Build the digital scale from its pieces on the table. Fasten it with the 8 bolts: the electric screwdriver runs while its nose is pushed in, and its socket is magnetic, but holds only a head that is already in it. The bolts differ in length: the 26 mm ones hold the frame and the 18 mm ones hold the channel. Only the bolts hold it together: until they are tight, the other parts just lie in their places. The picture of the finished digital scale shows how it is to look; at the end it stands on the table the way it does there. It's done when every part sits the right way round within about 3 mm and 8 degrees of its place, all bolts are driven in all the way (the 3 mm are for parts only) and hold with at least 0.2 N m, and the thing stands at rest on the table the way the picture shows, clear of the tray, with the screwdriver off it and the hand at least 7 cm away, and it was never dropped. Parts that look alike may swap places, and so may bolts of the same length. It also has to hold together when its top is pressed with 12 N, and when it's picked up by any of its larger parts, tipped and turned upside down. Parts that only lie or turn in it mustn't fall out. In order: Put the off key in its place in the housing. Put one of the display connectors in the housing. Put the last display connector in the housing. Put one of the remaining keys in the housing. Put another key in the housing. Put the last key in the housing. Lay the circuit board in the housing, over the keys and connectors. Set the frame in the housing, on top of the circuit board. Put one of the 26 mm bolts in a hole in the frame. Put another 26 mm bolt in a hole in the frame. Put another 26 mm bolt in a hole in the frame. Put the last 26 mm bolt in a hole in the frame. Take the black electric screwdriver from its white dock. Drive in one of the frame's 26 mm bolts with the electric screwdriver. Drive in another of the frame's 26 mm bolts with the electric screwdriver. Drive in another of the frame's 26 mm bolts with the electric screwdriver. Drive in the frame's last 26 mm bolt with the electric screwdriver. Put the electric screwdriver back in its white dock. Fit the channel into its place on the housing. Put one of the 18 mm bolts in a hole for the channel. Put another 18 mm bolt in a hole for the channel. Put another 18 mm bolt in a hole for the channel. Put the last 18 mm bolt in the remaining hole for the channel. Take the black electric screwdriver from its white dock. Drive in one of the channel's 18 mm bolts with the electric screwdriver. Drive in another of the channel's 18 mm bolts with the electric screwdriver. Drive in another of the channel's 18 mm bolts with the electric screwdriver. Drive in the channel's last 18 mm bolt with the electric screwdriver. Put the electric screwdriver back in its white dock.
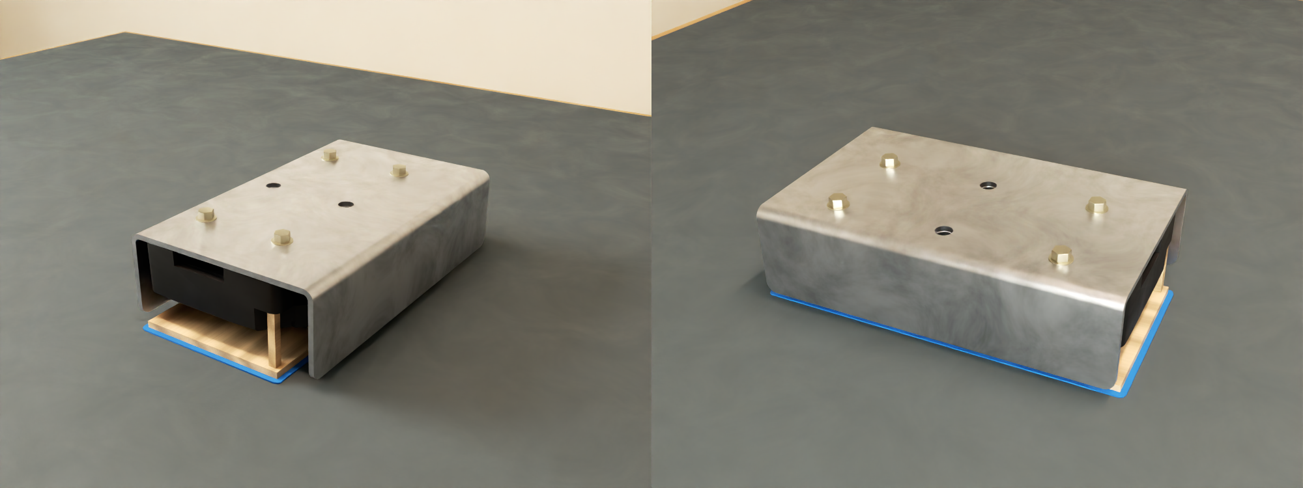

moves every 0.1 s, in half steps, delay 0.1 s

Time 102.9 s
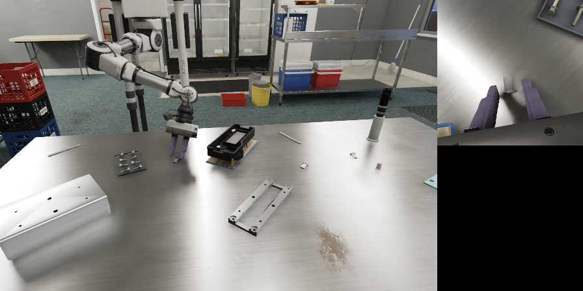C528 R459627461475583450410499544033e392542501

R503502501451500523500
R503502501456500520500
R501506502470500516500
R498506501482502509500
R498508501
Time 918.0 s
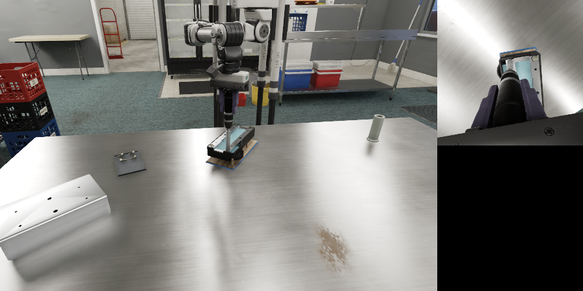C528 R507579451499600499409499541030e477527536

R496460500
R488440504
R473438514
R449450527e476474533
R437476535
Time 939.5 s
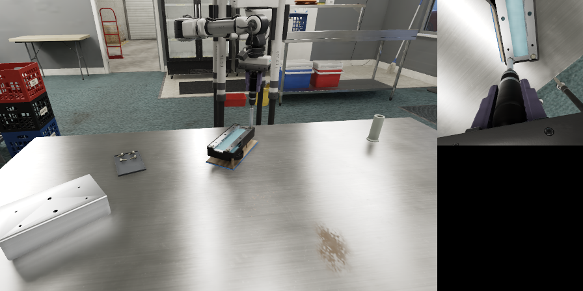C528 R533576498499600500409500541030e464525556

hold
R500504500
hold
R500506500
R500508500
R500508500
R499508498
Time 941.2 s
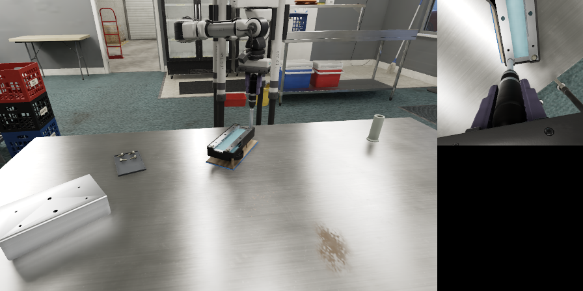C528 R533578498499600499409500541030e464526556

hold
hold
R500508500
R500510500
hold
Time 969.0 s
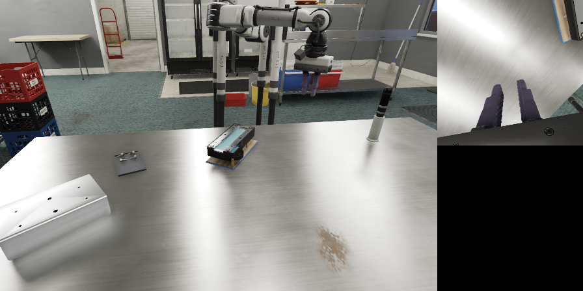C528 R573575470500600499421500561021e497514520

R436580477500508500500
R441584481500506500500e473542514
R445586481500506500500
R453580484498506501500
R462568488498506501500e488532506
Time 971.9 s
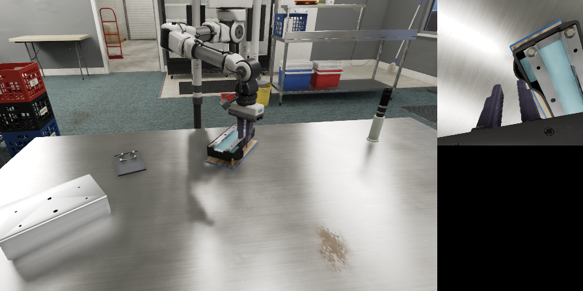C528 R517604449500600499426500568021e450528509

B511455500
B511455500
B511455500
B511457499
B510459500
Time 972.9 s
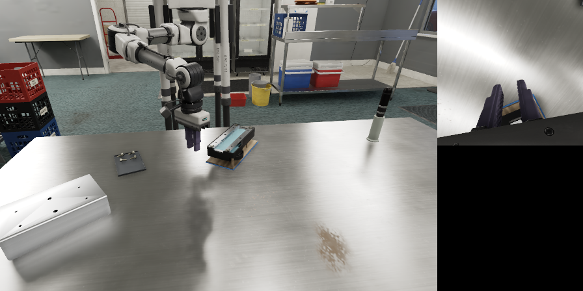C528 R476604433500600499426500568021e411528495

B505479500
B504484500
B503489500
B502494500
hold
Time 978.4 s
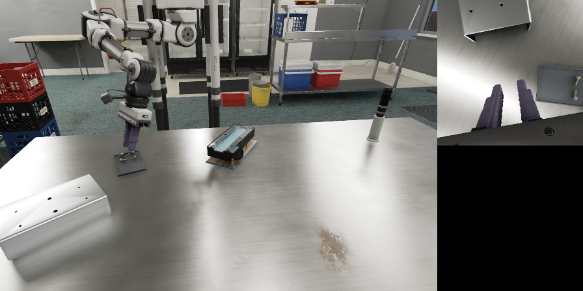C528 R425599424472593475431499572021e388518508

R409544486480504522500
R423558490481504519500
R436566490483504515500
R452560491488502511500
R468548490492502506500
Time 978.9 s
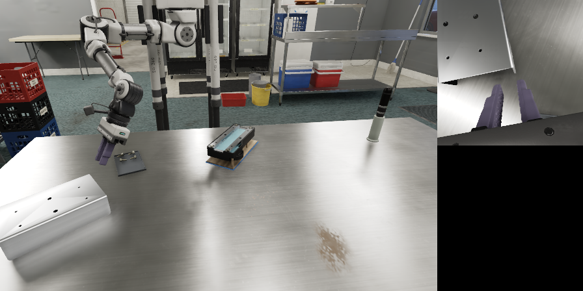C528 R405612421457582463434499575021e385526511

R481530494
R492514497498500501500
hold
hold
hold
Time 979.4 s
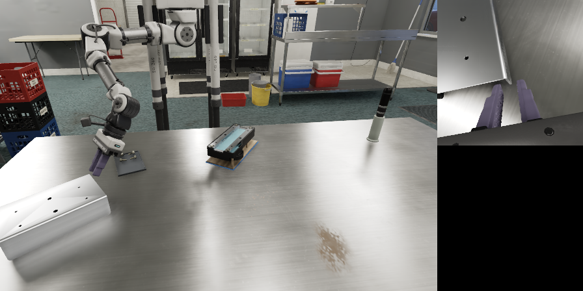C528 R401617420455580460434500575021e385529511

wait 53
R500504496
R496514488e508504489
R490522485
R485526485
R484526486
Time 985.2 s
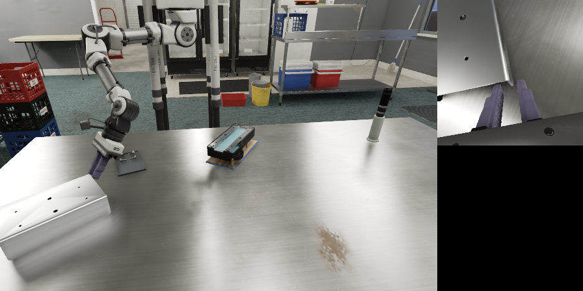C528 R400621418455580461434500575021e386530509

R484528486
R483526489
R486522489
R489516492
R495512494
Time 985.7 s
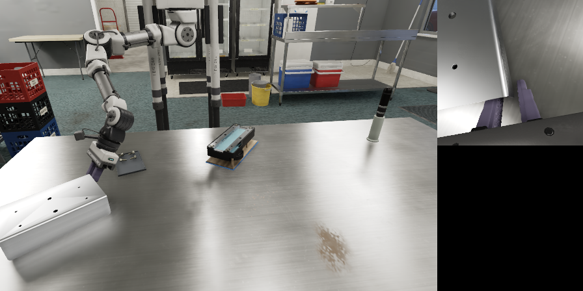C528 R396627414455580461434500575021e388535508

R497506495498498501478
R499502498
hold
hold
hold
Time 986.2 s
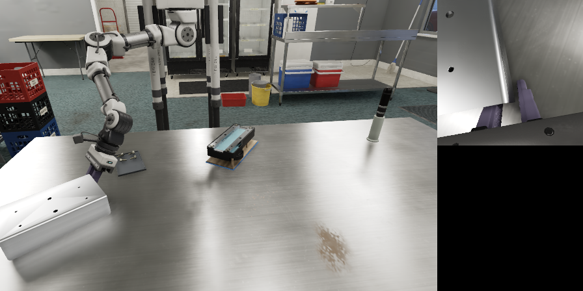C528 R395628414455580460433500575021e388536508

hold
hold
hold
hold
hold
R500500500500500500500
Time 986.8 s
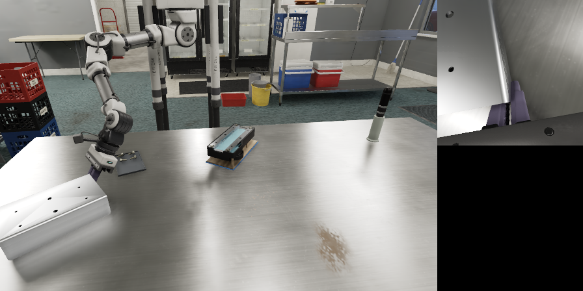C528 R395628414455580460434500575005e388536508

hold
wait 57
R500500500499502498500
R503500514500514500500
R506498533500530500500
R509496547500544500500
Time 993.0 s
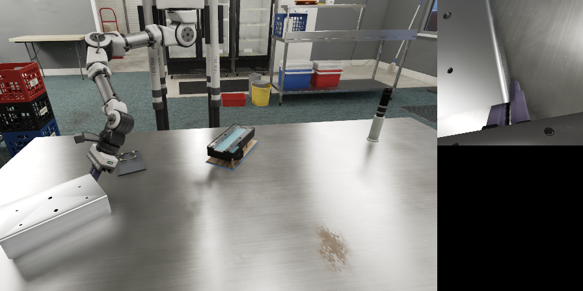C528 R396628417451580464440500580005e388536507

R506496551501550502500
R503498548501552502500e516510483
R501498545501554502500
R500498538500554500500
R500498534500550500500
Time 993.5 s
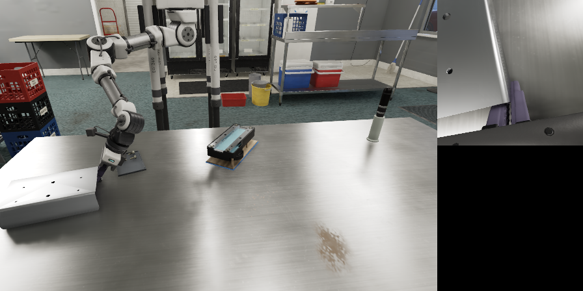C528 R397628428441580489481500598005e391540504

R493498531500550500500
R490498528500550500500
R485498528501550502500
R483498524501550502500e514512488
R480498522500550500500
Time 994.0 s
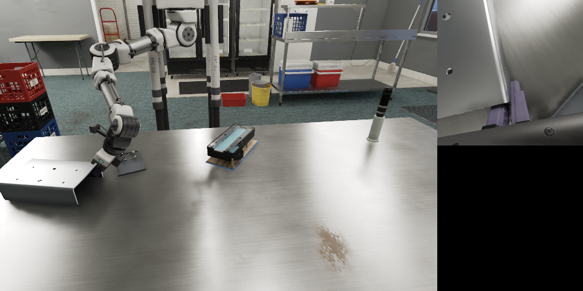C528 R395628435442580515524499597005e394545502

R474498520500550500500
R468498521500550500500
R464496521500550500500
R461496520500550500500
R459498521501550502500
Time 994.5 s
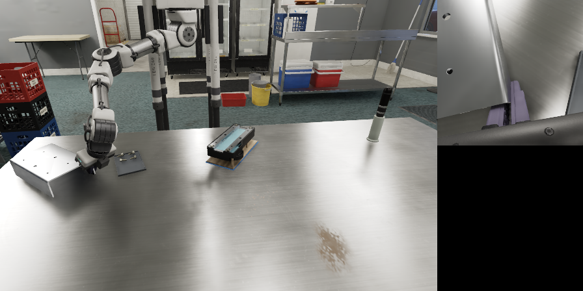C528 R386627440454580539564499577005e396549501

R454500519501548502500
R451498519501548502500e514506488
R455500517500542500500
R463502515500534500517
R479502511500520500500
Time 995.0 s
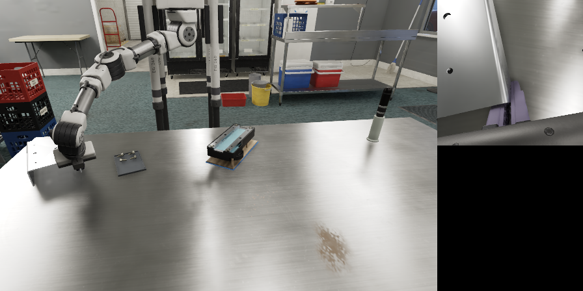C528 R375628445472580553588499548005e399552499

R491500505500508500500
hold
hold
R500498500
hold
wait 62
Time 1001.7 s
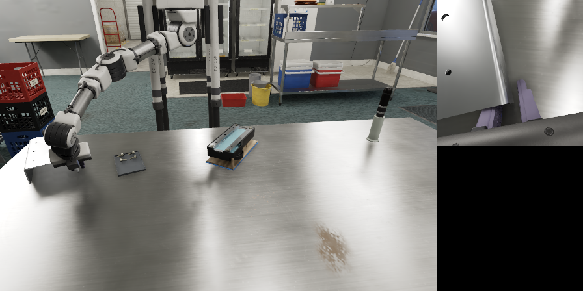C528 R374628446474580554589499545022e400552498

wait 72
R500498500
R505480488
R514456475
R520438465499498498500
R520434465496494493500
R513426473488482481500e470452516
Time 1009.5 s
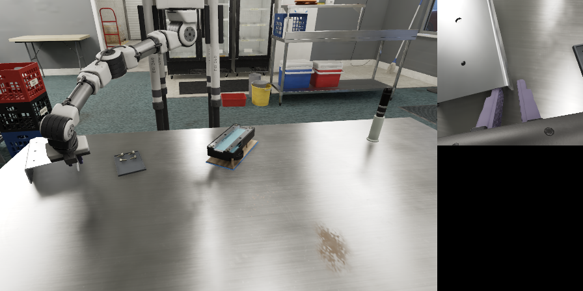C528 R377617439475581553589497546022e402547495

R509416482482468469506
R503420492476458463500
R503436496471452461500
R502460495467448463500
R504480491466448466500e450496573
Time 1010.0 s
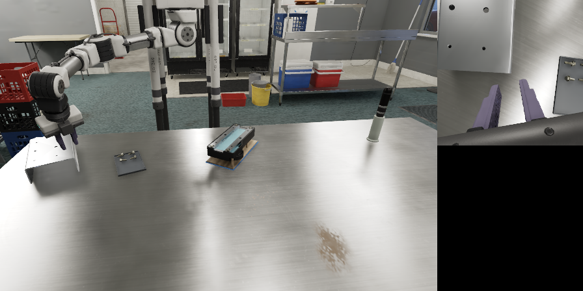C528 R378600436487596525562488577028e385537512

R508494485466446470500
R510500479465448475500
R510516481476464483500
R507532483489484492500
R505530488
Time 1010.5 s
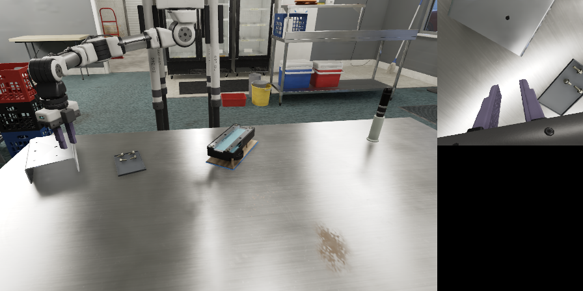C528 R380602432500600500530500595028e379542522

R502516495
hold
hold
R500500500
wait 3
B499499500
B493497500
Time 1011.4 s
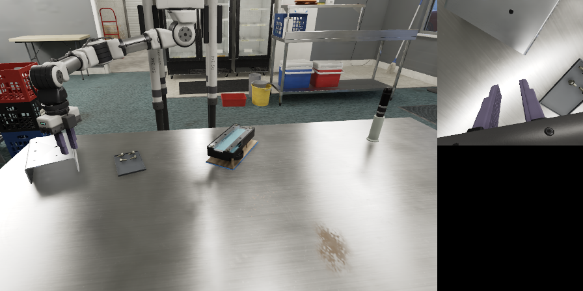C528 R381604431500600500530500595028e380543522

B484492500
B472487500
B462481500
B454477499
B448474499
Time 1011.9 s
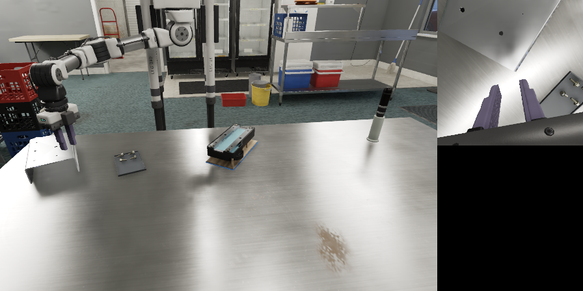C528 R373604443500600500530500595028e371543536

B442472500
B439470500
B438469500
B439470499
B442472499
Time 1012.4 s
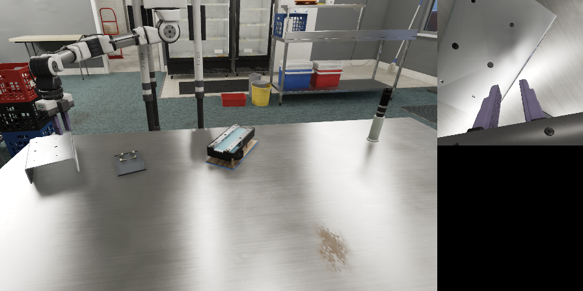C528 R354603472500600500530500595028e352543566

B447474500
B454477500
B461481500
B470486499
B481490500
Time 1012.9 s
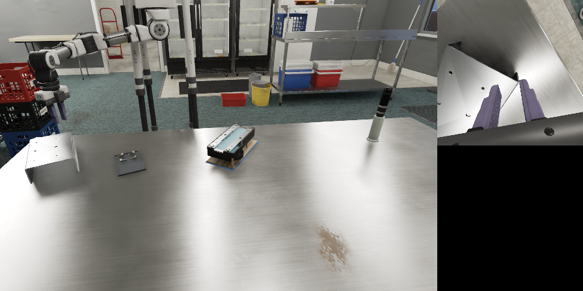C528 R339604496500600500530500595028e338543587

B492496500
hold
hold
hold
hold
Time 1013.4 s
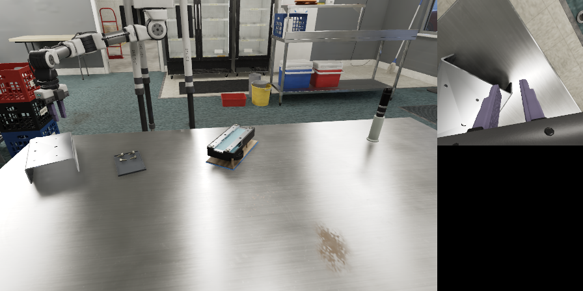C528 R337604498500600500530500595028e337543589

hold
hold
hold
hold
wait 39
R488496499498504505500
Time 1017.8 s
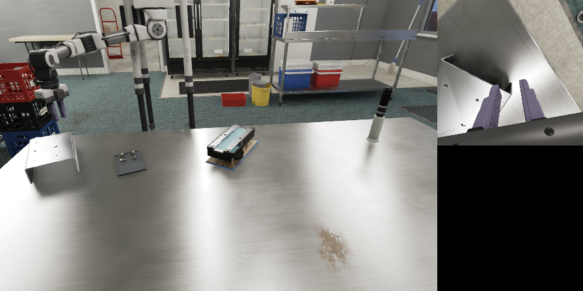C528 R337604499500600500530500595028e337543589

R461492495496514518500
R433492492489524531500
R409498486483530541500
R396502482477534546500e492488511
R391502480471534549500
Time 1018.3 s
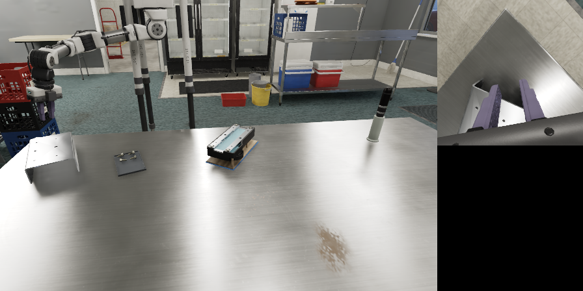C528 R319603496472596492547521586028e335540591

R397502475465528545500
R410500461456518541500
R429500447448508534500
R449502436445496529500e499532523
R465500428445486524500
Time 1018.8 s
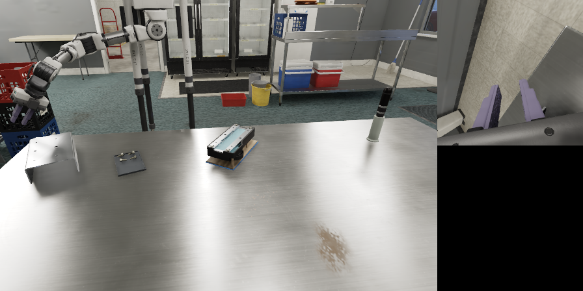C528 R298603485441573464544566561028e334545595

R480498422444480522500
R488500425446476521500
R489500431447476523500
R491500448449476524500
R495500473457478527500
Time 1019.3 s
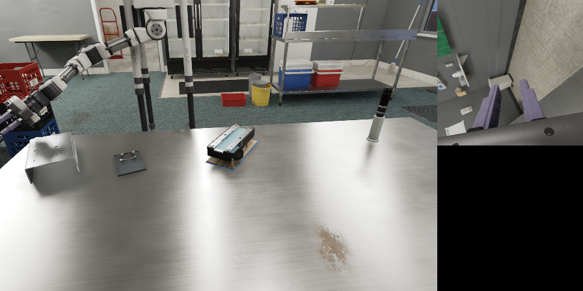C528 R293603467441535427519594529028e339562598

R497500495465480527500
R505502504473480521500e549598529
R513502507481480515500
R517500507484482513500e553578520
R519496506486482512500e564580510
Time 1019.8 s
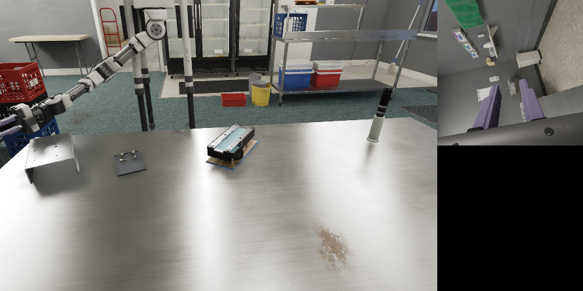C528 R295602467452507413500600509028e349584604

R522500509488480511500
R540502520492468511500
R568506530497452511500e559556526
R586498543501444506500
R596498550505440502500
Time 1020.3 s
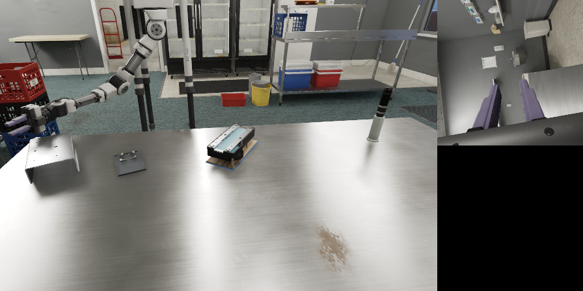C528 R308603473483500402490599501028e363599610

R596498558510440497500
R597498565510442493500
R596500567508444489500
R595506566505444488500
R580528555501452488500
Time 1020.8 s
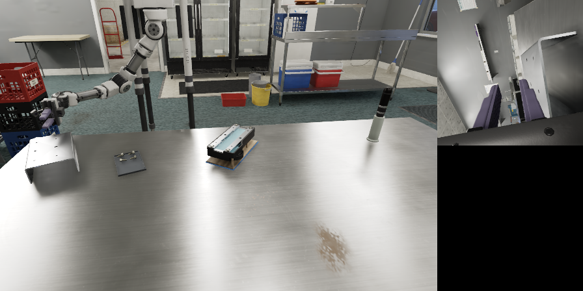C528 R332603489531506405494600505028e361600622

R561552538497464490500
R542554512497478495500
R526538489499490498500
R512520485
hold
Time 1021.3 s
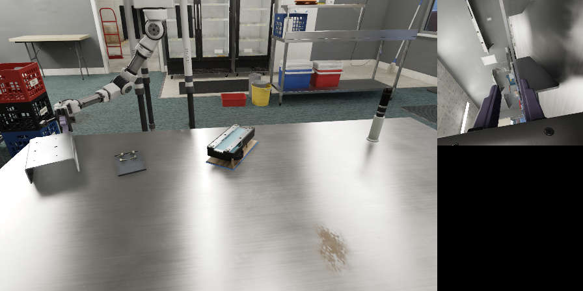C528 R342613492548503412498600503028e363601620

hold
hold
R502500499
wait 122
Re489492506
R500498500e473482514
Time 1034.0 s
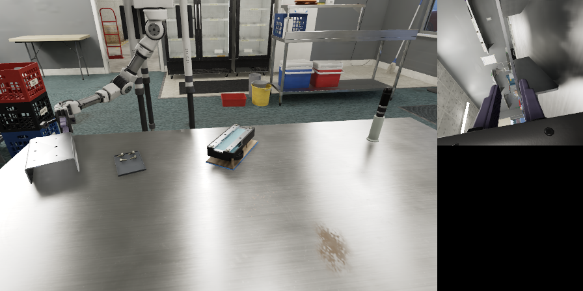C528 R342613492547503412498600503028e362600620

Re464472517
Re461468516
Re462466513
Re463464510
Re465464507
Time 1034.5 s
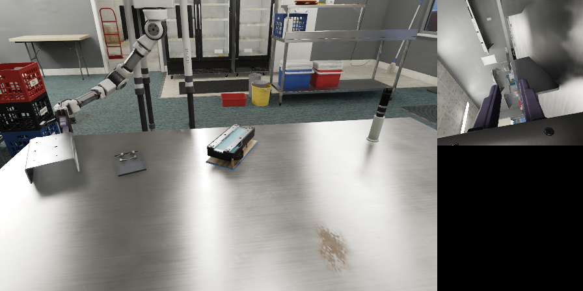C528 R342613492547503412498600503028e352592624

hold
R500502500
hold
hold
hold
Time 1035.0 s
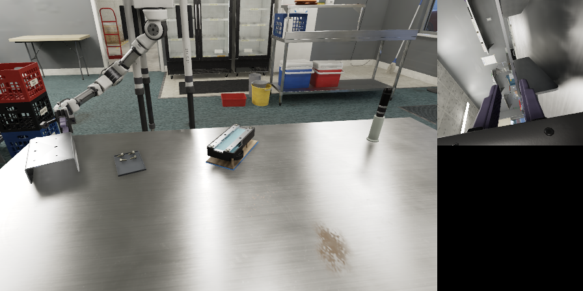C528 R342614492547503412498600503028e350590624

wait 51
R503502492
R507504478500498500500
R512504471500496500500
R514502470
R516500469
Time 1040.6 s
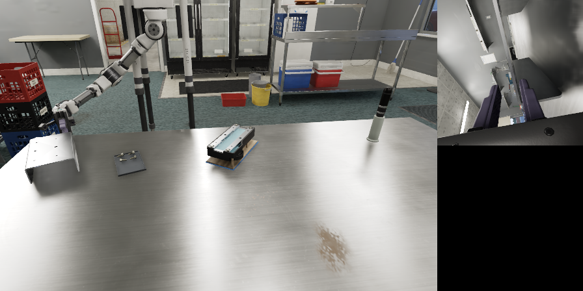C528 R344614487549503413498600503028e350589618

R516500469
R517500471
R517502471
R515502472
R512500476
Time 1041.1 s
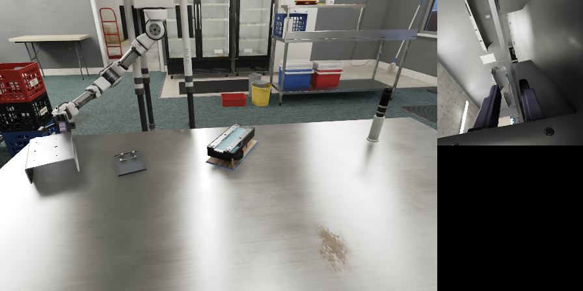C528 R348614479549503413498600503028e351589612

R509500482
R507500487500500500472
R504500491
hold
R500500500
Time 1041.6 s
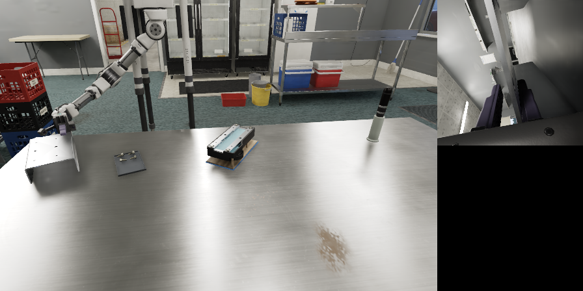C528 R350615476549503413498600503009e352589609

hold
hold
hold
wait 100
R500490500500502500500
R502470499500506500500
